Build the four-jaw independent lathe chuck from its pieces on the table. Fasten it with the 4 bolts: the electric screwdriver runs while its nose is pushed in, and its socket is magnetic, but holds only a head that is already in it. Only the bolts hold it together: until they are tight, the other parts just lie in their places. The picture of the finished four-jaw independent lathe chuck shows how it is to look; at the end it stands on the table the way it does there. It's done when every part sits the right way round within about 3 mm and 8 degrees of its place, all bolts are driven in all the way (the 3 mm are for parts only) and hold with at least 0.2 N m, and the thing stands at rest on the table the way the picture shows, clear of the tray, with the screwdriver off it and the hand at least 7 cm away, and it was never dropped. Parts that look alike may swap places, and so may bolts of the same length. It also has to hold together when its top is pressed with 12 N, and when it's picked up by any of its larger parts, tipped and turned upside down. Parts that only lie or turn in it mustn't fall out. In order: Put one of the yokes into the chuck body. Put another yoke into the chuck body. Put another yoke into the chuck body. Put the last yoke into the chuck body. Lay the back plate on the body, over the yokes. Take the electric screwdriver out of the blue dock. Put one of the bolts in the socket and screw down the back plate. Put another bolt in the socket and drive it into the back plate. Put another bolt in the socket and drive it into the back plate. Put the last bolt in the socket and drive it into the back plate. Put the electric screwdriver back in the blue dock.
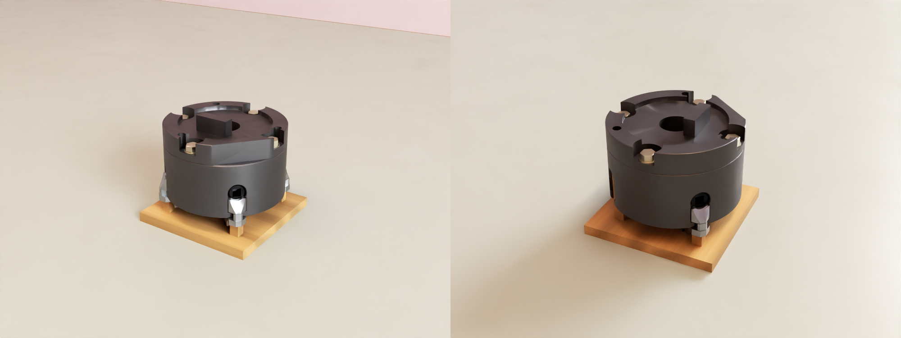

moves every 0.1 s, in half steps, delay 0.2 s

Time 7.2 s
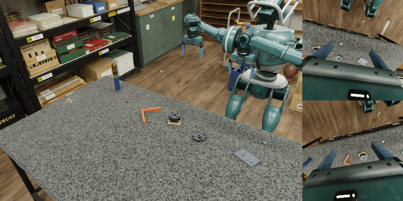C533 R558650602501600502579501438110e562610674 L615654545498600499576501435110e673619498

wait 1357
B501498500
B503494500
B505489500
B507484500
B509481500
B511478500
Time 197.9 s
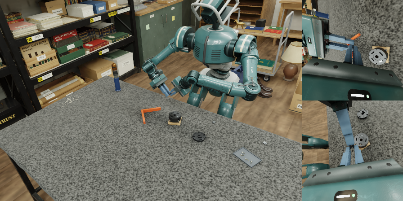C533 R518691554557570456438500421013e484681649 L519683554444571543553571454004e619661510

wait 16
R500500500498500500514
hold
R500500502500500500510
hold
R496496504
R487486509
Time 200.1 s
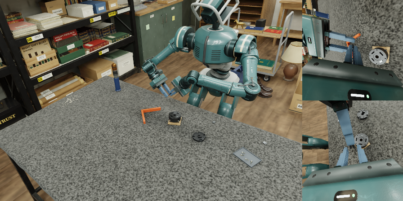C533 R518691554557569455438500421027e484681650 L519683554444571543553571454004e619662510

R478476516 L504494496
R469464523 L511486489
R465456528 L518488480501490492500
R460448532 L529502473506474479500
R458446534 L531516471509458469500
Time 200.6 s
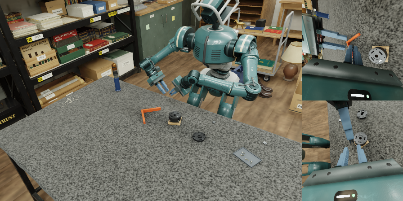C533 R514686557557569455438500421025e482678652 L520682553444571543553571454004e620661509

R458448532 L523524472510448465500
R467458525 L517532476508444465500
R476472518 L514538479508442465500
R487486511 L512540481507442469500
R494494503 L512546481505438470500
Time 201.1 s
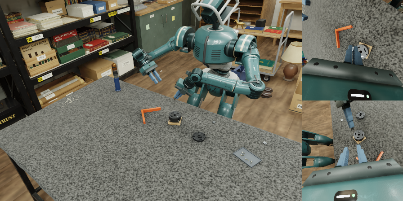C533 R504673565557569455438500421025e478670657 L526685546450581530581556482004e623657507

L510552485503438474500
L505558487502442478500
L503556490502456484500
L501542494499478494500
L500526498498494498500
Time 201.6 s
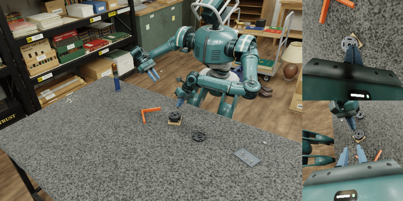C533 R501670567557569456438500421025e477669658 L528698541463593509588532535004e618659509

L500510500500498500500
hold
hold
L500500500
hold
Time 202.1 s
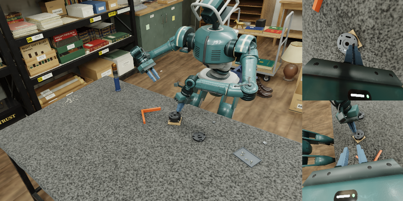C533 R501670567557569456438500421025e477669658 L529706540467594503583527548004e617661510

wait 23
L500500500502500500500
L500502502504502500500
L500504502504502500500
L500504500
L500504500
L502504502
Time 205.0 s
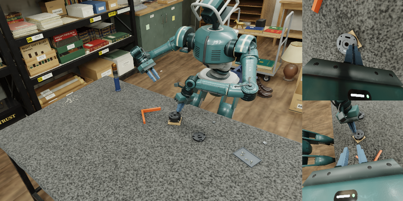C533 R501670567557569456438500421025e477669658 L529707540467594506584527548004e617662510

L504504502
hold
L502504500502500496500
L500504500507500491500
L498502500510500483500
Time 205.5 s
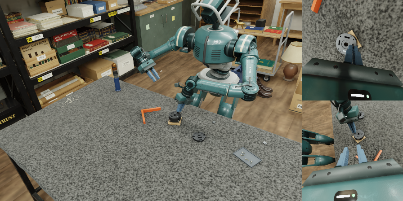C533 R501670567557569456438500421025e477669658 L529707540466594506583527548004e618662510

L498502498512500479500
L498504498512500479500
L498504498508500479500
L498502498502500480500
L500502498494500485500
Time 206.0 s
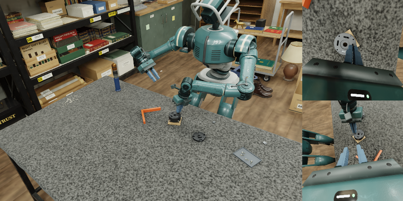C533 R501670567557569456438500421025e477669658 L528708540481597515586509550004e612661512

L500504500485500488500
L500504502481500488500
L498504502483500490500
L498502502487500493500
L500500502492500495500
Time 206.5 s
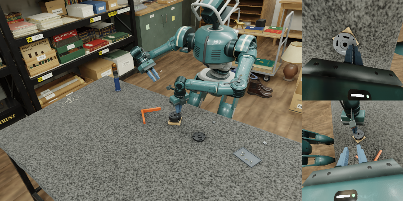C533 R501670567557569456438500421025e477669658 L527709540495600507587500550004e603658514

L500500502496500498500
hold
hold
hold
hold
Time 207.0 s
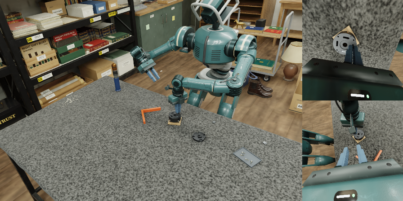C533 R501670567557569456438500421025e477669657 L527709540499600500587500550004e600656516

hold
hold
L500504500
L500508500
hold
L500502502500500500514
L500500502500500500507
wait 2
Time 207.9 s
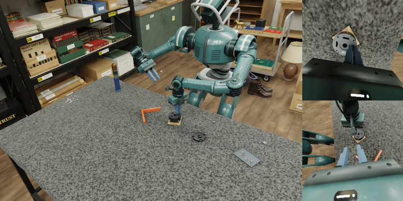C533 R501670567557569456438500421025e477669658 L527710540499600501587500550004e600657516

L500500498500500500489
hold
hold
L500500500
hold
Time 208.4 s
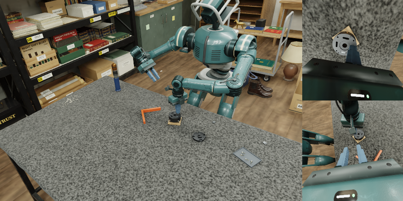C533 R501670567557569456438500421025e477669658 L527710540499600501587500550000e600657516

L500502500498500500500
L500506500
L500506500496500498500
L500506500
hold
hold
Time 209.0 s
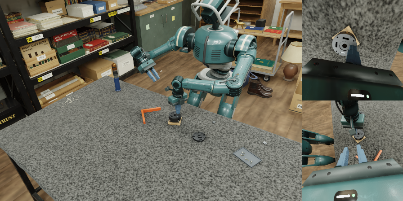C533 R501670567557569456438500421025e477669658 L527711540500600499587500550000e599657516

hold
hold
hold
hold
hold
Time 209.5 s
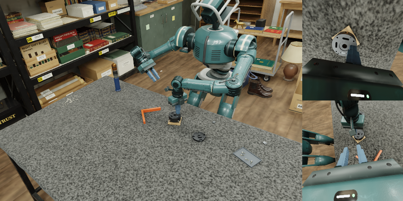C533 R501670567557569456438500421025e477669658 L527712540501600498587500550000e599657516

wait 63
L500498500
L500488500
L504474498500496500514
L512460497500484500509
L524456497500470500517
L545462495500454500500
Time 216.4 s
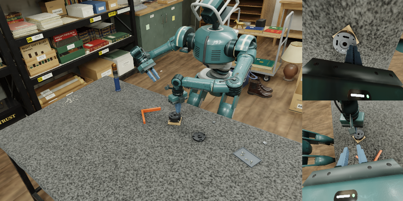C533 R501670567557569456438500421025e477669658 L528708540501600498585500552006e599656516

L561474492500442500515
L570484487500436500500
L572492488500436500503
L576500488500436498500
L576504486500438498500
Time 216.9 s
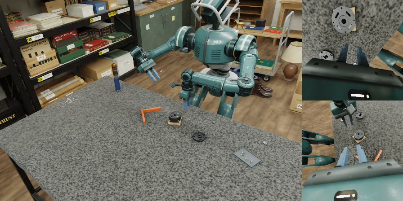C533 R501670567557569456438500421025e477669658 L543699537500600498549501587030e611654510

L578508484500436498500
L578514486500436500500
L576520486500438500500
L576526484500436498500
L574534486502436498500
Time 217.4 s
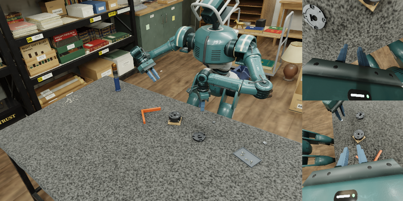C533 R501670567557569456438500421025e477669658 L566702534501600499491501600030e632657506

L568542489500440500500
L555550492500450500500
L541554494500464500500
L522544498500482498500
L508526501
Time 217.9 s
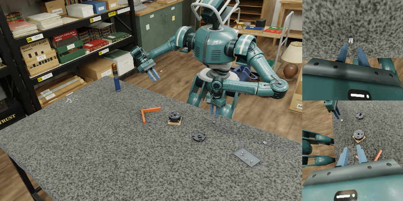C533 R501670567557569456438500421025e477669658 L584713531502600500440501580030e654660509

L500512500
hold
hold
hold
hold
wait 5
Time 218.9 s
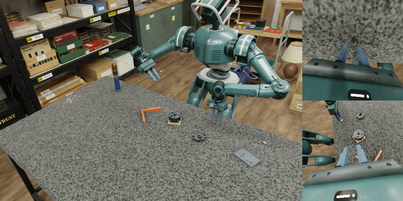C533 R501670567557569456438500421025e477669658 L586718531502600500437501578030e657662511

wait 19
L500500500500500500491
L500504500
L498508500
L498516498
L498522498
L496520498
L496516500
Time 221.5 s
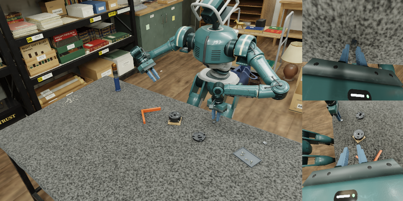C533 R501670567557569456438500421025e477669658 L586720531502600500437501578021e656663511

L498510500
hold
hold
L500500500500500502479
hold
hold
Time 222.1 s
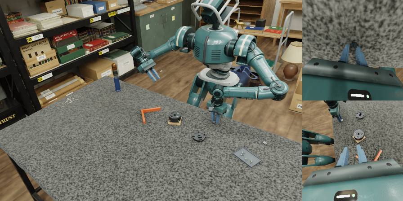C533 R501670567557569456438500421025e477669658 L585724531502600500437501578021e656664511

hold
hold
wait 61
L500490500
R500498500500500500495 L500476500
R502490500502502500500 L496452500502504500500
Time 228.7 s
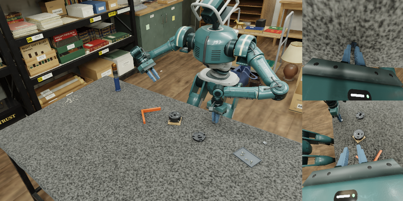C533 R501670567557569456438500421025e477669658 L585724531502600500437501578013e656664512

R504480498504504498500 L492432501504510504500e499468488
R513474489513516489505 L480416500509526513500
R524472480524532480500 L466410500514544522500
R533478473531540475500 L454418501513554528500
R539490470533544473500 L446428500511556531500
